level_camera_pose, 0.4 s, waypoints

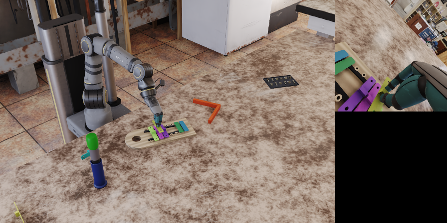R -68 897 1184, -1 100 0, 39 1 -92, 0, tips 13 30 105, 14 46 106, 5 37 58. Base. Camera 967, -2 58 82, 100 3 0
R483724546499600500539501408000t500500500i500500500m500500500 B500500500

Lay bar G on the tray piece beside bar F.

R495727552500600500534500406000t501504499i501496499
